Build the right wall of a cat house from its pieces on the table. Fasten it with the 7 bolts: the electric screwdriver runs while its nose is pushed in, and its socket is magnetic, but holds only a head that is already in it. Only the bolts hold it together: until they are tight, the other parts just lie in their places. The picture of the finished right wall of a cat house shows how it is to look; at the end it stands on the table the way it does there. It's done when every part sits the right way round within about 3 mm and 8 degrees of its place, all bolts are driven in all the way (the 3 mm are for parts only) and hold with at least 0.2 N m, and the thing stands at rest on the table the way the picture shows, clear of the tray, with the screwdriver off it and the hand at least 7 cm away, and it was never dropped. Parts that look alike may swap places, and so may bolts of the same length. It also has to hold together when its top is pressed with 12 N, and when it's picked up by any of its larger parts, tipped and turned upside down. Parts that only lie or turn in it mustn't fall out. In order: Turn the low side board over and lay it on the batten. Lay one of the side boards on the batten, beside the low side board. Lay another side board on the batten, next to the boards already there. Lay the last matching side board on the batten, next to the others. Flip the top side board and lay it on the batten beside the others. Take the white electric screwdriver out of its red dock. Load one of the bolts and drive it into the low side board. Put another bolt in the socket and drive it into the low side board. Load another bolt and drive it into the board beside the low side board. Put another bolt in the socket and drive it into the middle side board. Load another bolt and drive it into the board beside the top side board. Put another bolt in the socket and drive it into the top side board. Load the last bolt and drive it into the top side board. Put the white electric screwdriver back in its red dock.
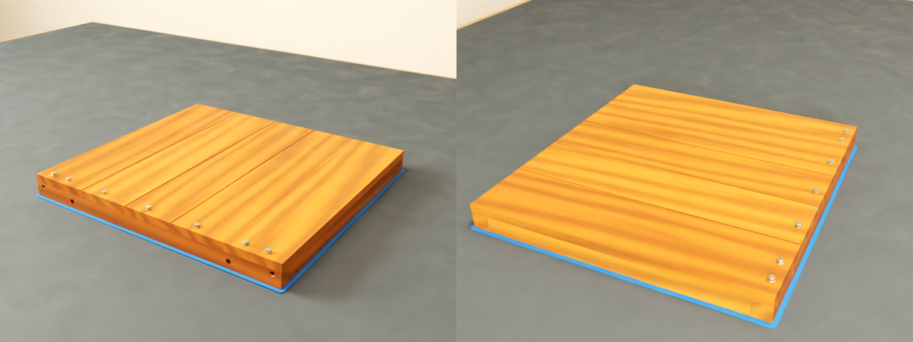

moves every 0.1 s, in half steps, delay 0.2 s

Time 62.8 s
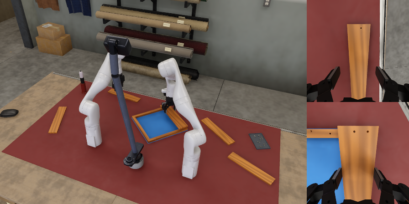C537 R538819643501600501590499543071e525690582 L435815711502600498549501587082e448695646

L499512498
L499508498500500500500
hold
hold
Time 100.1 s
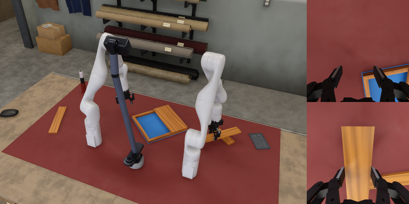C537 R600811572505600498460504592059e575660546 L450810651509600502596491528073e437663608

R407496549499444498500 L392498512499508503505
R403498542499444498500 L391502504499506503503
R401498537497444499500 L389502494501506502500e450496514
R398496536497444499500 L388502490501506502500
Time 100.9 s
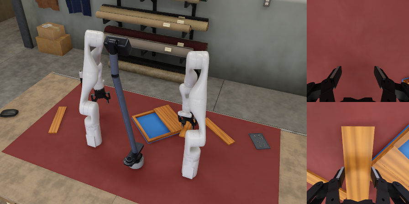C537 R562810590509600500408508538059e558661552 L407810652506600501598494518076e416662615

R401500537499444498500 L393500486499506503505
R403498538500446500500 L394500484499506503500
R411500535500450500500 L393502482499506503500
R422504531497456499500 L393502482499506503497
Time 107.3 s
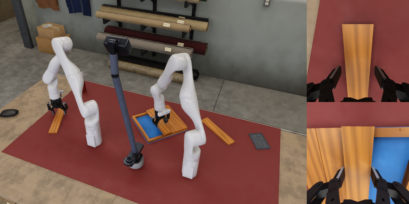C537 R520819605509599504410510457059e539674569 L329825640501600499600499502077e365677625

R503502503e514502508
R503502501501498502500 L498500501
hold
R503502501
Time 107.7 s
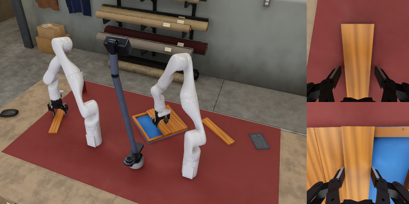C537 R520820605509600504410510457059e542674571 L330825641500600499600500502077e365677626

hold
hold
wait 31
R503502501501500497514 L500500500500500500477
R503502501501500497507
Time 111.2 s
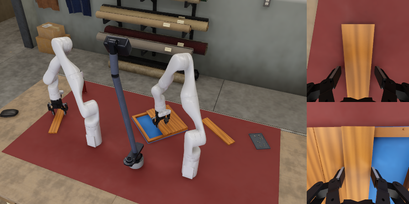C537 R520820605508600504410509457059e542674571 L329825641500600500600500502077e365677626

hold
hold
hold
L502502499500500500495
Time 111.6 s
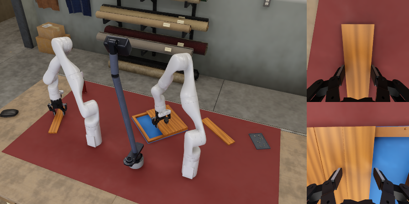C537 R521821605509599504410510457066e541674571 L329825641500600500600500502059e365677626

hold
hold
hold
hold
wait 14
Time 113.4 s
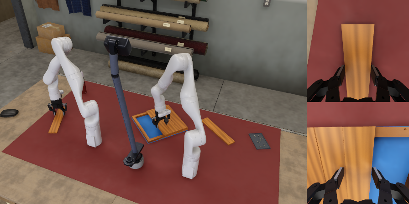C537 R521821605509599504410510457066e541674571 L330825641501600500600499502059e365677626

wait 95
R500496500 L500498500
R500492500 L500494500
R502484499 L498484501
R504476499500502500500 L496472501
R511470500500510500504 L502462499498502501500
R521468499501520502500 L510456498496506500500
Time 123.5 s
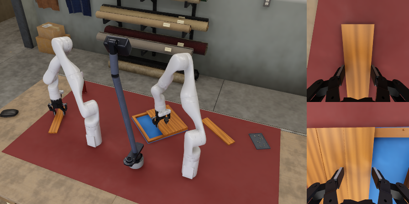C537 R521818605509599504410510457066e543673569 L330823641500600500600500502059e367675624

R533470496501530502500 L523456494492512501500e550476497
R545472496503542501497 L541458489487518500500
R560480495503554501500 L562464483484524502500
R575490496503564501500 L576470480479532501500
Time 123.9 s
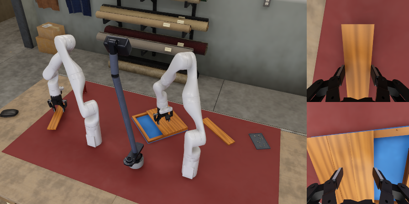C537 R526812605509600503404510473070e547668564 L333814640500600496600500496059e376670622

R585498494501572502503 L591480475475540501500
R585500494503576501500e520492491 L599484474471544502500
R586500496503576501505 L605484472471546502500
R586498496503576503500 L605484472473546502500
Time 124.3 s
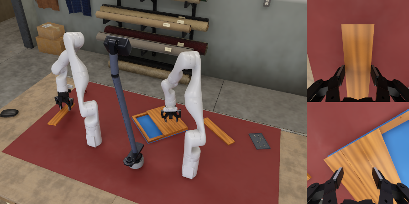C537 R540810604509600501401509514068e551666561 L347809636498599485597499475059e388667622

R589500493503576503500 L604486470474544499500
R586500492504576500500e521496494 L605486472475544496500
R586500492503576501500 L605486474476544492500
R585500494503576501500 L605486474479542489500e552496489
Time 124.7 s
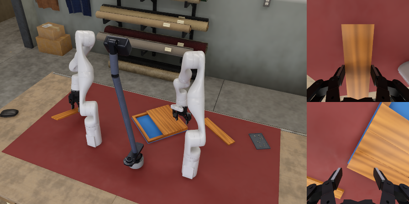C537 R560810603507600499429506570073e558665559 L371805629488594467582490443059e408664621

R588500495503576501503 L606484476480540486500
R585502494504574500500 L608484475481540484500
R588500495504576500500e524506508 L610486474482540481500
R585502494503576503500 L612490474484540480500
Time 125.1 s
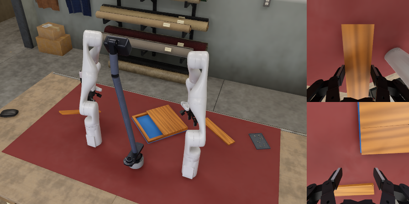C537 R578810601505600497477504597076e564665560 L393802624483589458559475423059e417663618

R588502495503576503500 L611494476487540481500
R586504496503576501500 L611498478491540480500
R585502499504574500500 L609502479494540477500
R581506494504570500504e527516520 L610506474497542475500
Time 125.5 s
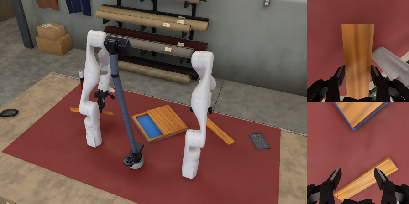C537 R597810600502600498532501595076e570667563 L416800618481587455530461413059e424663615

R574510494504564500500 L610510474501542474500
R563516496503556501500 L608512475503540473500
R551520498503544501500 L606514476505540473500
R535524498503530501497 L609516477507542472500
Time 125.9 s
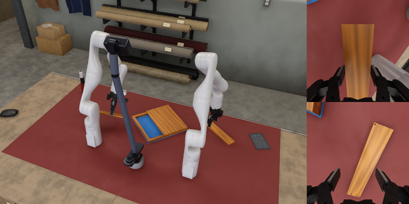C537 R613812599501600500574500568080e576671567 L439802613482590459495458410059e429663612

R525526497502520499500 L609514479509542473500
R512526498 L609510479513542476500e535500479
R504522499500502500500 L609508479517544477500
R500514500 L609508479520546478500
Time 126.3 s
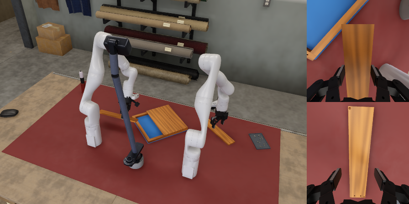C537 R620817599500600501586500551077e581675571 L461805608488594469460466415059e435663610

R500508500 L609508479522546479500
L609508479524546478500
R500502500 L601512480525544480500
L594514482523538481500
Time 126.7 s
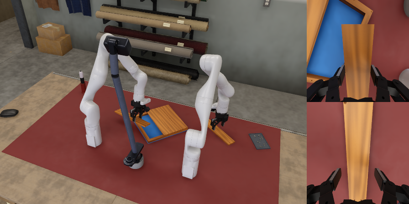C537 R620819599500600501586500551077e582676572 L483807603494599485430485430059e444664603

L579518484520532484500
L564520487516526486500
L543522490511518490500
L524522495506510493500
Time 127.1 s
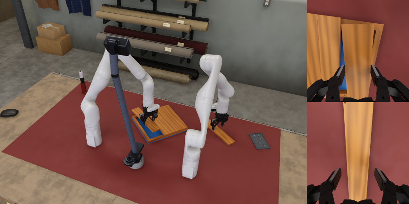C537 R620820599500600501586500551077e582676572 L500810600503600499414502448059e452666598

L509522501
L501520502502502499500
L501514502502500499500
L499510503
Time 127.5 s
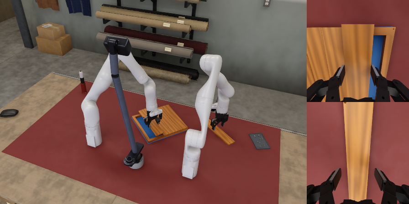C537 R620820599500600501586500551077e582676572 L506815598508600503410509457059e458668596

L498506501
hold
hold
hold
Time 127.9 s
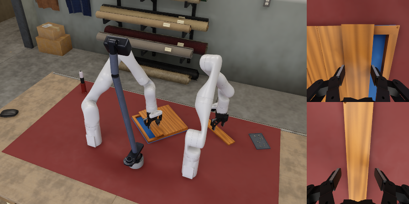C537 R620820599500600501586500551077e582676572 L506817598509600504410509457059e460669595

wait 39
R500506500 L500502500
R500516500 L502504499
R499526498 L503508501501500502500
R499528498499502498500 L503508501
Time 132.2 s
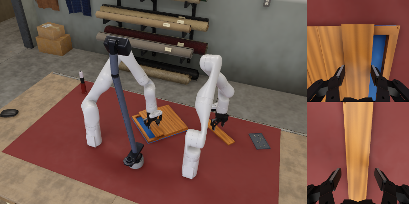C537 R620820599500600501586500551077e582676572 L506817598508600504410509457059e460669595

R499522498 L501508502
R500514500 L503508501502500499500
L503506501
R500502500 L502504499
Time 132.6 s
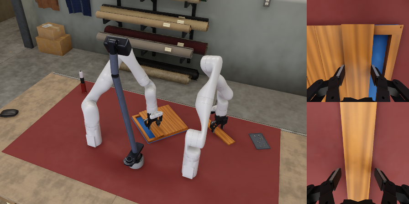C537 R620825599501600500587499550077e584679575 L507819599508600504410509457059e462670595

L503502501
L503502501
L503502501
hold
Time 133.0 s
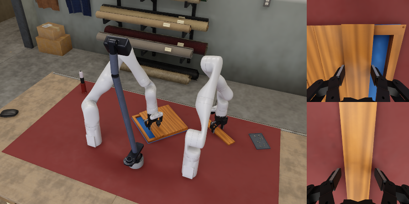C537 R620826598501600500587499550077e584680575 L507820599508600504410509457059e463671595

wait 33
R500500500500500500478 L503502501500500500515
L503502501500500500508
hold
hold
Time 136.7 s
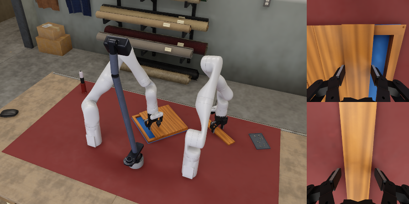C537 R620826599501600500587499550077e584679575 L507820599507600504410508457075e464672596

hold
hold
R500500500500500500495
hold
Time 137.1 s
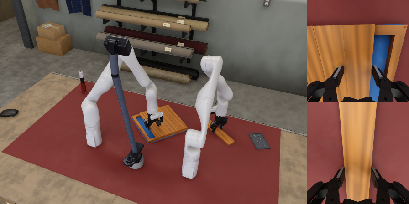C537 R620826599501600500587499550059e584679575 L507820599507600504410509457067e464672595

hold
hold
hold
hold
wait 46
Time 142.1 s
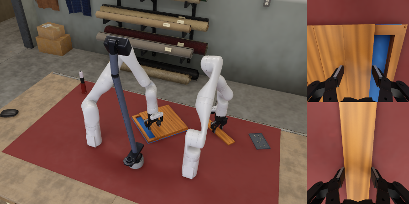C537 R620826599501600501587499550059e585679575 L507820599507600504410509457067e464671595

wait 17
R500496500 L498496501
R500492500 L498490501
R500480500 L500478500499500498500
R500470500 L501468502497498497500
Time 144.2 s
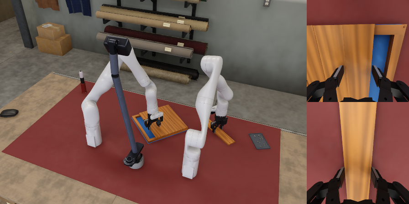C537 R620825599501600501587499550059e584679575 L507819599507600504410509457067e463671595

R494458502501500504500e483478478 L505454509492496495500e454478521
R489452504505500507500 L510446516485494493505
R478448510509498512500 L515442524477492489500
R469448514512500515500 L518442532472490487500
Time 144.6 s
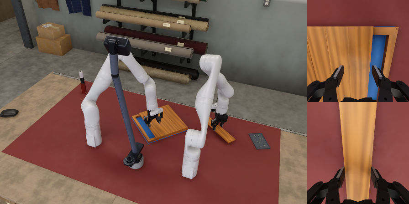C537 R619819599499600501587500550059e582676572 L508812600510599501411510455067e457668597

R460450519516500520500 L522444537467488485504
R453452524517500523500 L523446539462486484500
R447456524520498527500 L524448542460486483500
R434452529525498533500 L528442547456484478500
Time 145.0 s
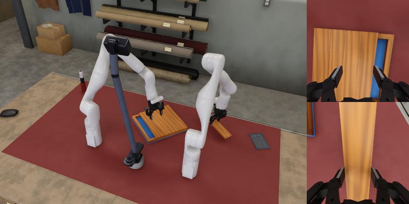C537 R611807603486598512586506551059e584668560 L512799607522595480417508445071e439667616

R423448533529500538500e535488455 L529436551450482476503
R415446536532500541500 L529432555448480474500
R413446536535500543500 L531434555447482473505
R413446536536500544500 L532434558447482473500
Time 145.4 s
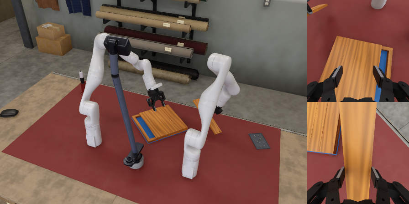C537 R596797609463588530583516554059e590665551 L518785617540580456425501434074e424675635

R411444537534498545500 L531434561448480474500e449582587
R414444538533498543500 L531432561448480474500
R416442539535500543500e551528511 L530434559447482473500
R416444537534500545500 L532434558447482473500
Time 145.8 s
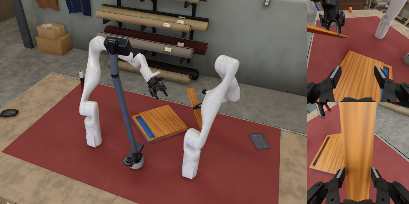C537 R580786616442567546576526559059e597666547 L524773628558556440433490426076e415686649

R418444537533500543500 L532434557450482474504
R420446536532500541500 L533440548456482478500
R420450536532500539500 L532450539461484480500
R428456535528500535500 L531462525468488484500
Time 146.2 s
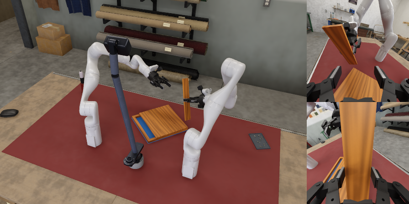C537 R562775624426536558567532567059e606672550 L530759639573522435440475424076e408704662

R437462532524500530500 L529474515476492487500
R450470525517500522500 L526482501486494492497
R460478519511500517500 L523492494492496496500
R471488513 L514496493
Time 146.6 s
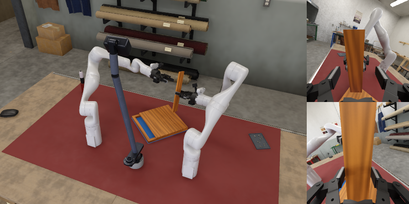C537 R547765632421506561559533573059e616685561 L537751644579502438443466426080e407716668

R482496509 L511498494
R493500505501500502500
hold
L500500500
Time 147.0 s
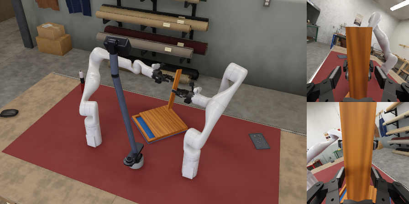C537 R543763634421501561558534574059e616688564 L539751643579500439443465426077e408717669

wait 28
L501500497
L504502494
L511500490
L516500486
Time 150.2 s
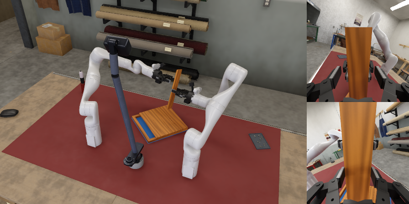C537 R543764634421501561558534574059e616688564 L539751642579500439443465426077e408717669

L518498485499500498496
L513500489
L509502495500500500494
hold
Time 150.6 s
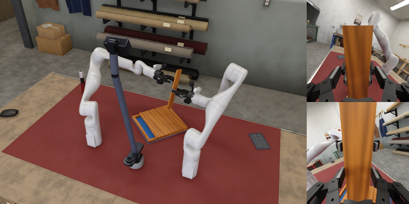C537 R543764634421501561558534574059e616688564 L542751640579500439443465426076e410718669

L502502499
hold
L500500500500500500484
hold
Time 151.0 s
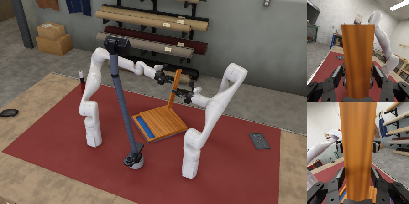C537 R543764634421501561558534574059e616688564 L543751639579500439443465426071e411718669

hold
R498500501502498499500
L500500500500500500495
hold
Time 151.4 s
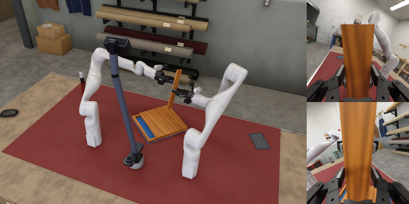C537 R543764634421501561558534574059e617688564 L543751639579500439443465426059e411718669

hold
hold
hold
hold
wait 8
